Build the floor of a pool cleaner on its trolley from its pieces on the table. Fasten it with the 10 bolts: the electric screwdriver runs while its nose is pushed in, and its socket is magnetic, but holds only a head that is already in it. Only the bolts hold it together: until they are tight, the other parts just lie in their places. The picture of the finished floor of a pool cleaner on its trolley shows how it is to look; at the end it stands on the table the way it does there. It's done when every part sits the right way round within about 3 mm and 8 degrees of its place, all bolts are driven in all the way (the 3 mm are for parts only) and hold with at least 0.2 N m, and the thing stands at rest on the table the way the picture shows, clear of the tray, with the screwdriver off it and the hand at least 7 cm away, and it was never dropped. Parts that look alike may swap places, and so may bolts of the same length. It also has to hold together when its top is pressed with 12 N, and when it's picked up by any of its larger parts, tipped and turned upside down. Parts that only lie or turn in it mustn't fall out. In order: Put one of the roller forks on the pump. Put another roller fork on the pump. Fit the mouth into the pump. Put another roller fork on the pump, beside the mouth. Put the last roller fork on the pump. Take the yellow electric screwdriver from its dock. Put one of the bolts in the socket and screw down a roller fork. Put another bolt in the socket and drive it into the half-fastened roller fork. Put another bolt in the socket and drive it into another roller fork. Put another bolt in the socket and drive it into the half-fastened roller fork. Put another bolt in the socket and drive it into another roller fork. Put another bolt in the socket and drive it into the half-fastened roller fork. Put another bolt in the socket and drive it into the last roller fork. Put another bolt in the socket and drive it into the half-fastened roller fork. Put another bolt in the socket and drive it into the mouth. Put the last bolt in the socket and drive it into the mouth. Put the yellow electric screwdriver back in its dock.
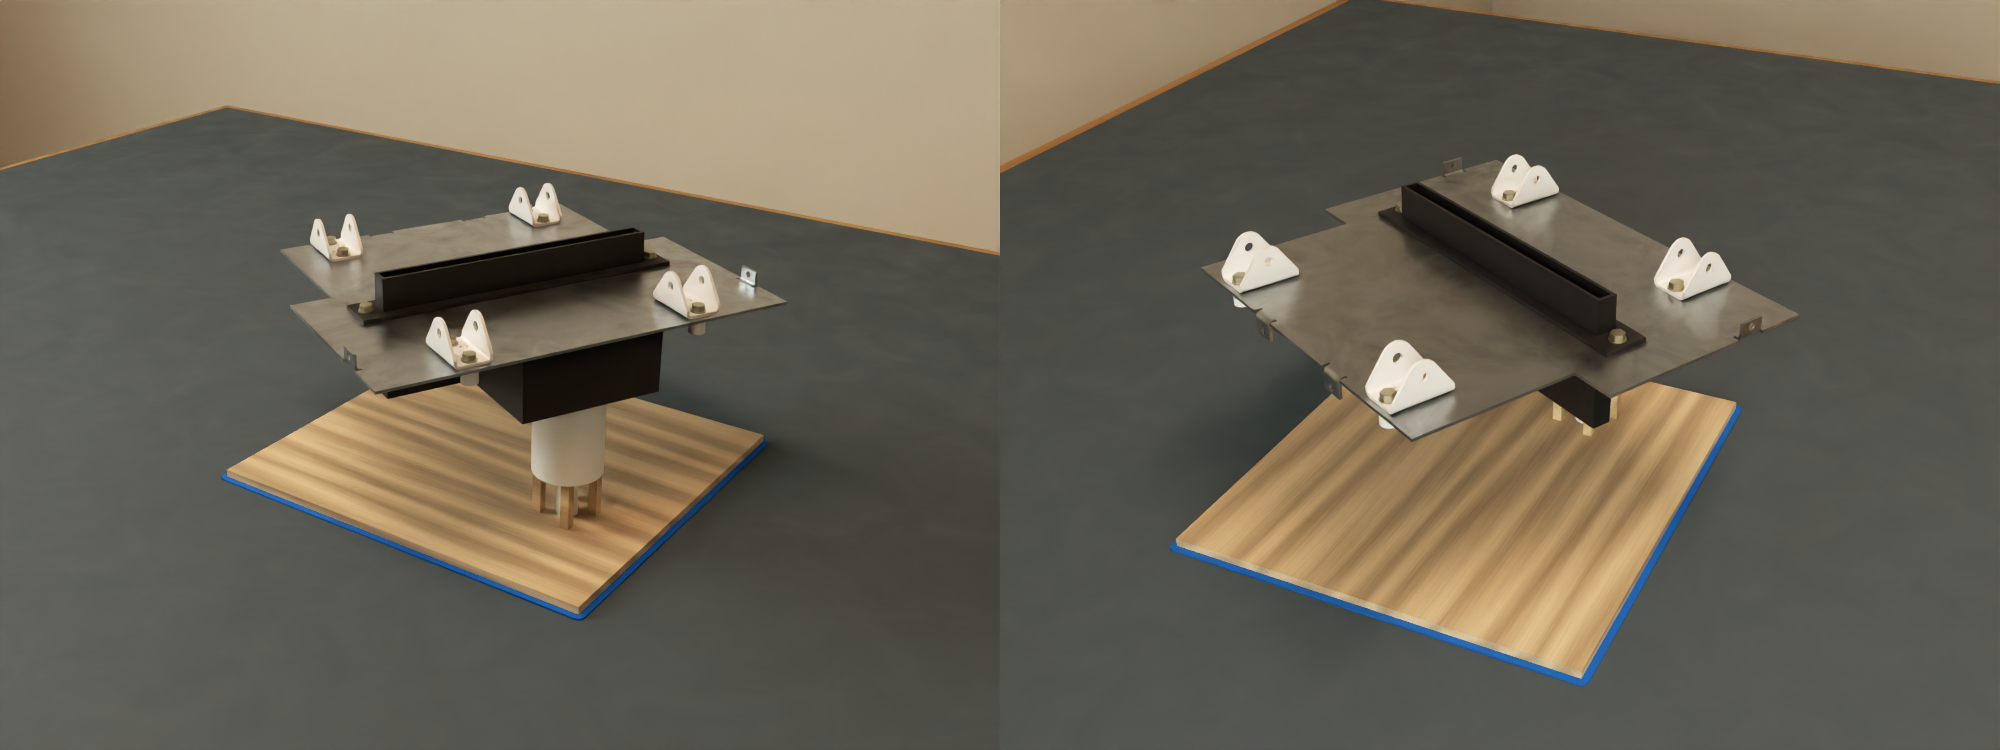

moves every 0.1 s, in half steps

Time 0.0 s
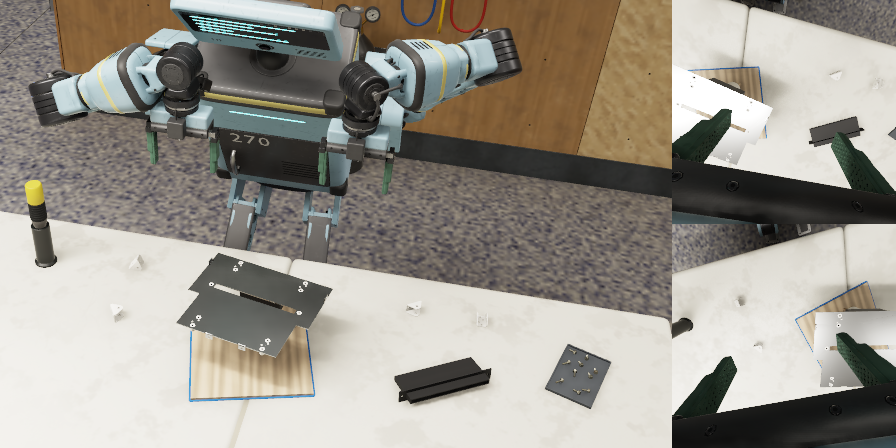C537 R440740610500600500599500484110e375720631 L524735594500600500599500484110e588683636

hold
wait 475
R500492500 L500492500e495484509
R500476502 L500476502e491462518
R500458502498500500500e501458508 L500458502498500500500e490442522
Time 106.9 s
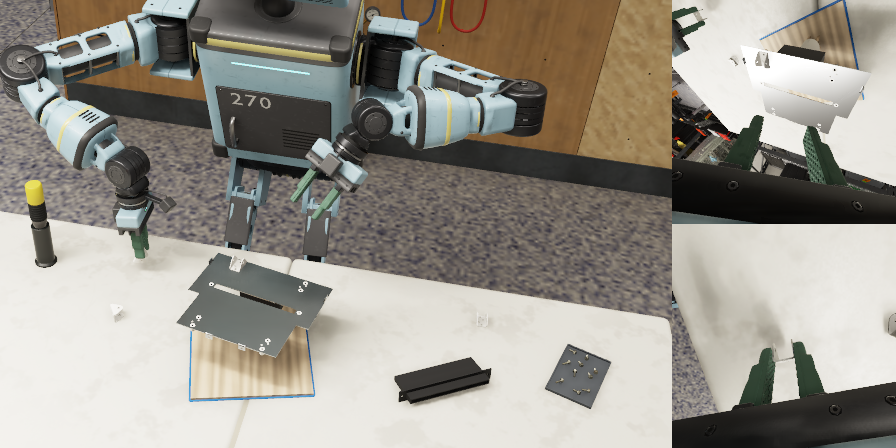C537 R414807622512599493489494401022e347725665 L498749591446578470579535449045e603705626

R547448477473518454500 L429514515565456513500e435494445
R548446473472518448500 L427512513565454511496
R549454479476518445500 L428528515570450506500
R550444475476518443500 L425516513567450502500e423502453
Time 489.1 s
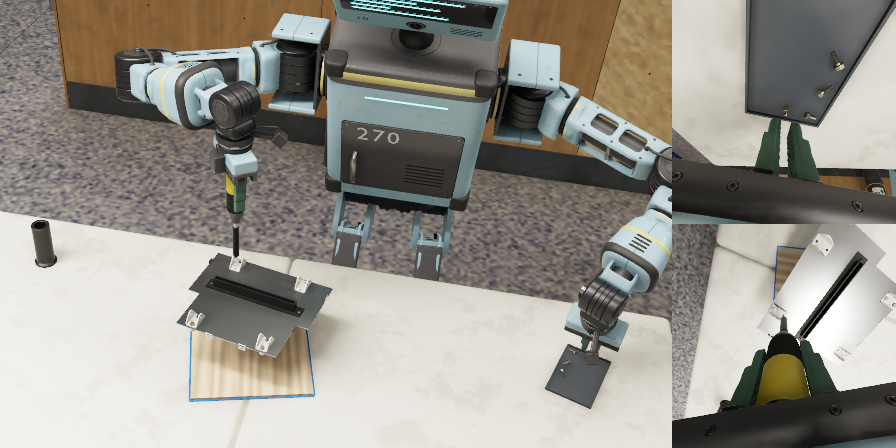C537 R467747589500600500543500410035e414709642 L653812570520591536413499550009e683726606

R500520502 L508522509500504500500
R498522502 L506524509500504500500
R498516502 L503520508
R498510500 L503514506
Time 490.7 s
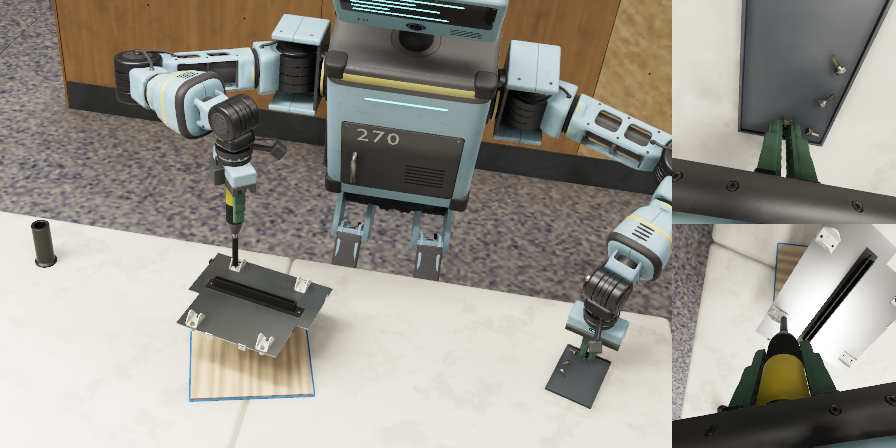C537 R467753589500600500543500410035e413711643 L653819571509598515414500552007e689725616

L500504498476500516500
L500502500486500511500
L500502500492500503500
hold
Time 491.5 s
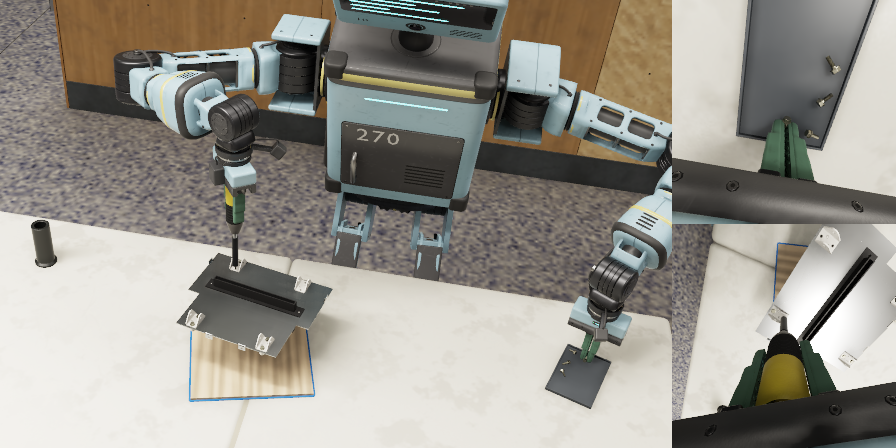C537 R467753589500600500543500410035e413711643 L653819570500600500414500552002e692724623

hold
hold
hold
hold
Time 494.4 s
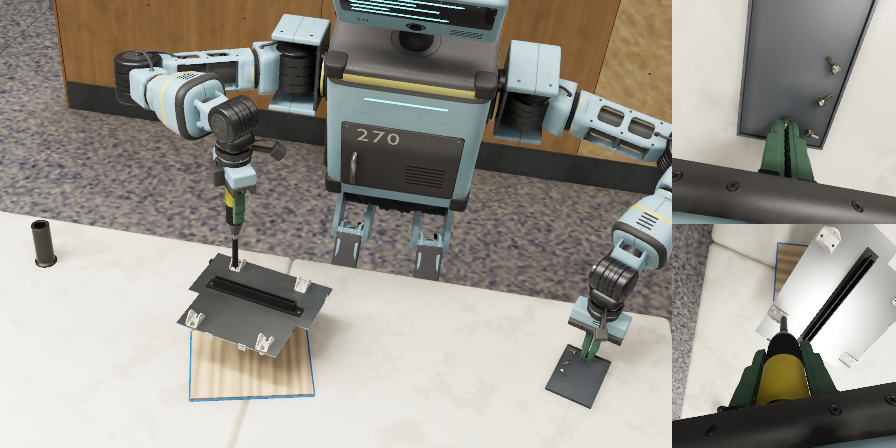C537 R467754589500600500543500410035e413711643 L653819570500600500414500552003e693724623

R500510500 L484482501501506506500
R500510500 L466476502502510512500
R500512500 L437474501504516522500e496492491
R500510500 L413474501503522530500
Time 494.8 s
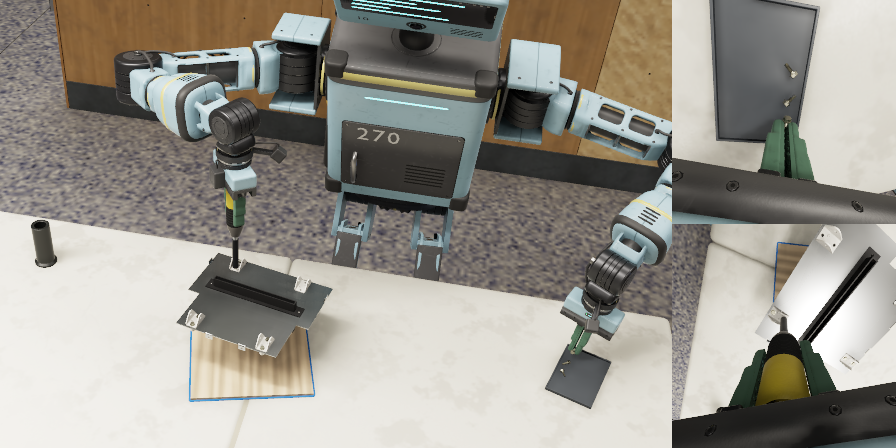C537 R467755590500600500543500410035e413711644 L646814571491600502419491558003e693722622

R498510500 L398474500502524532500
L395478502502524534500
R500510500 L394476498500524536500
L396476498498524537500
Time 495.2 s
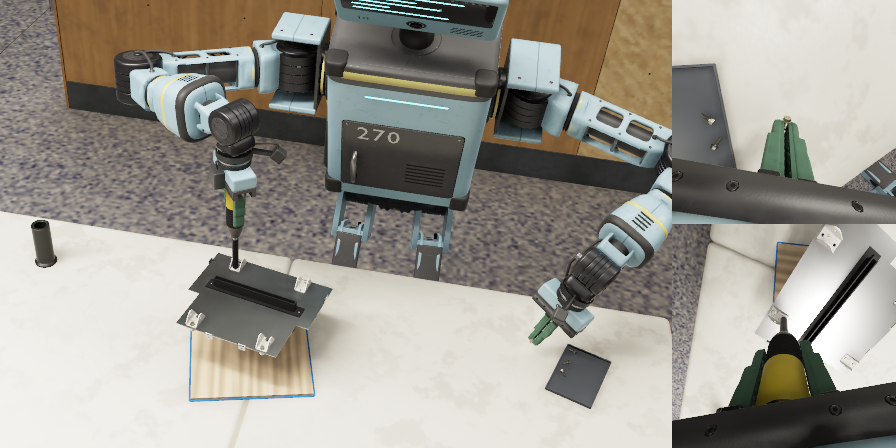C537 R467756589500600500543500410035e413711644 L623809571467594506436472571003e690724617

R500510500 L396476498496524535500
L396476498494524536500e480514465
L392474499492522538500
R498510500 L388470499491522540500
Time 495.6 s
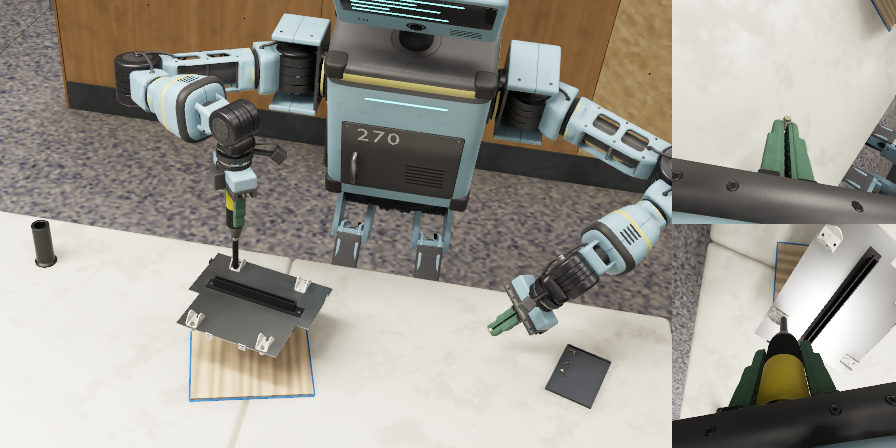C537 R467756589500600500543500410035e413712643 L597803570441580511462460584003e685728610

L390470499491522540500
L398476498489520539500
R498510500 L400474497488516537500
L400472497486514537500
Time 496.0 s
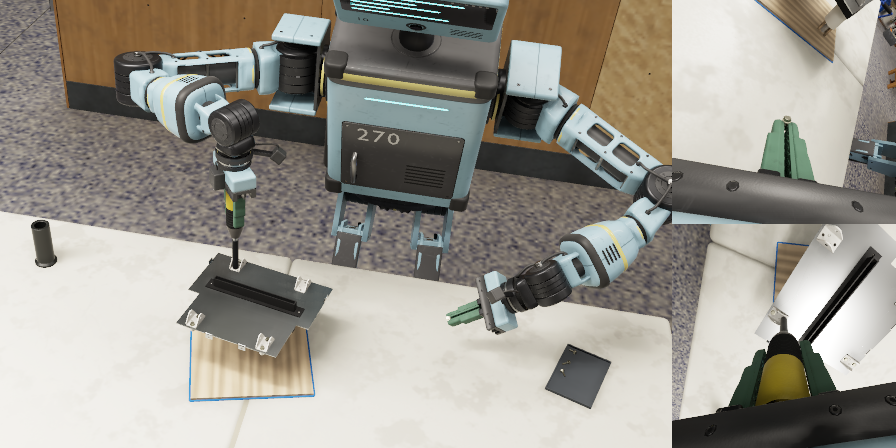C537 R467756589501600500543500410035e413712644 L574797570423562515486460591003e678736603

L398472498487514539500e457544475
R500510500 L398472500485514539500
L394470500483512540500
L394472500483510540500
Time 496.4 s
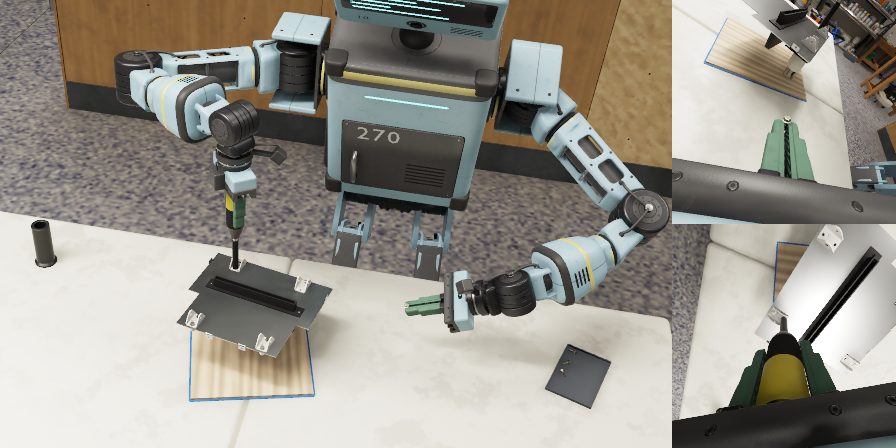C537 R467756589500600500543500410035e413711644 L552791570410539518506471595003e668747598

R498510500 L407472500484508535500
L425478499487506529500
L449486499491504520500
L471492499494502513500
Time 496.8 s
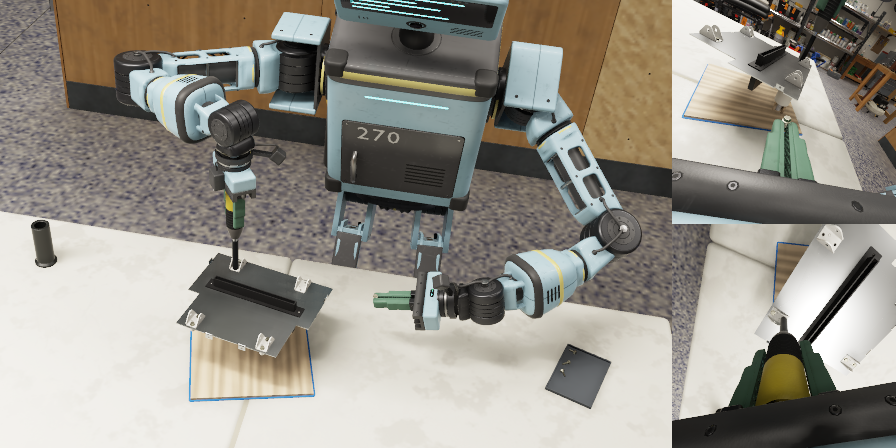C537 R467756589501600500543500410035e413712644 L537786570404522519515481597003e656759597

R500508500500500502500 L488496500
hold
hold
hold
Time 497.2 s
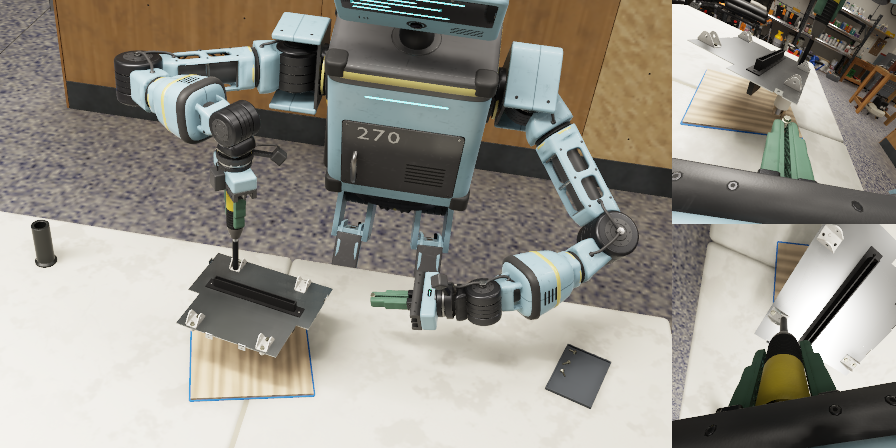C537 R467756589500600500543500410035e413712644 L536786570404521519515482597003e655760597

hold
hold
hold
hold
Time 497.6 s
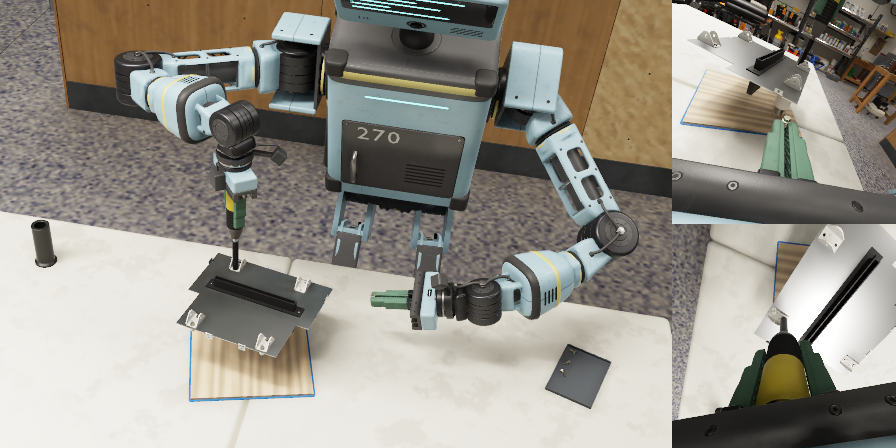C537 R467757589500600500543500410035e413712644 L536786570404521519515482597003e655760597

hold
hold
hold
hold
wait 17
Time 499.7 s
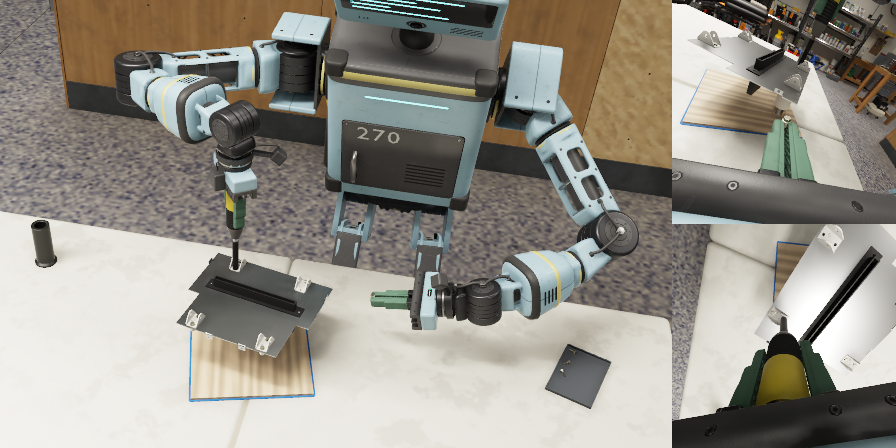C537 R467757589500600500543500410035e413712644 L536786570404521519515482597003e655760597

hold
hold
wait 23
R498506500
R498504500
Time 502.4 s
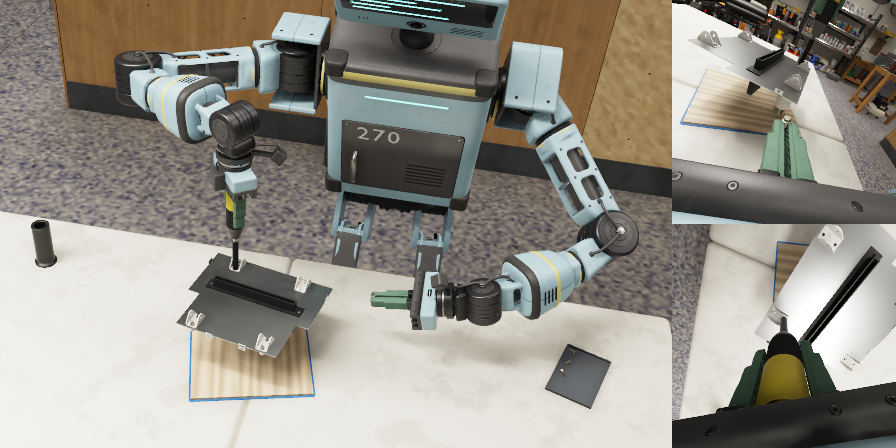C537 R467756589500600500543500410035e413712644 L536786570404521519515482597003e655760597

R498496500
R500486498
R506474497
R515458495
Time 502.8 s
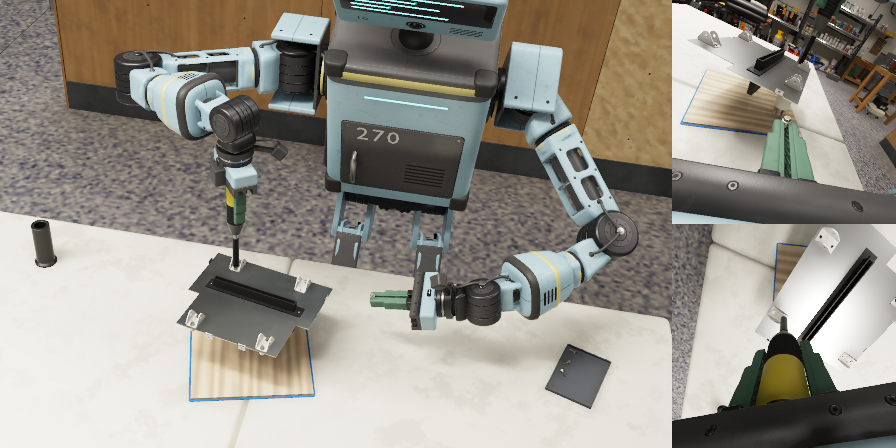C537 R468752589500600500543500410035e414711643 L536786570404521519515482597003e655760597

R533452492
R548452485
R566456480
R579464478
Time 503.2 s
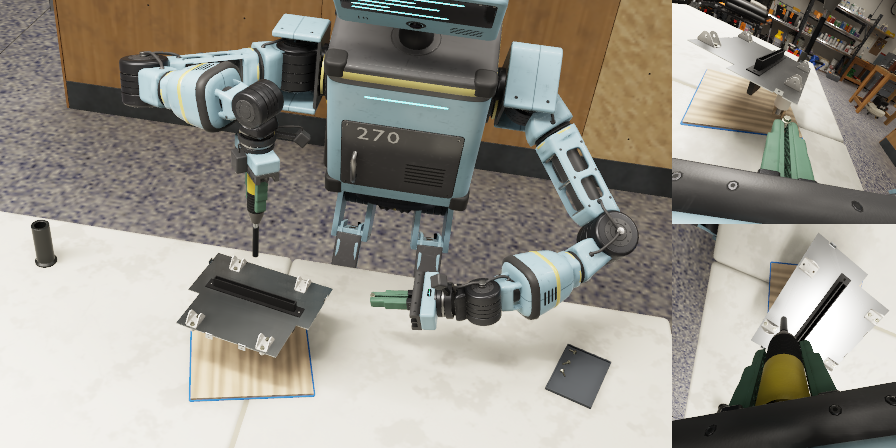C537 R477744586500600500543500410035e419706633 L536786570404521519515482597003e655760597

R591476476e553476423
R599486472 L500500500
R599494472
R595498475
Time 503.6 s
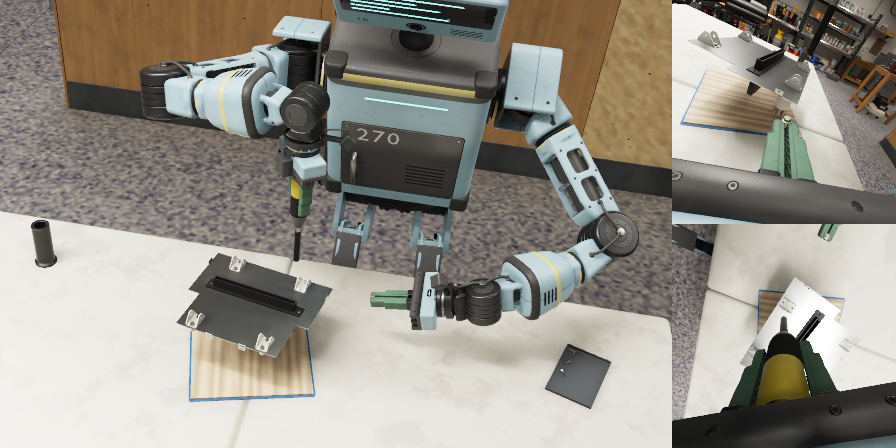C537 R501740580499600500543501410035e432702616 L536786570404521519515482597003e655761597

R591500474e569488441
R590500470
R590502472
R591510476
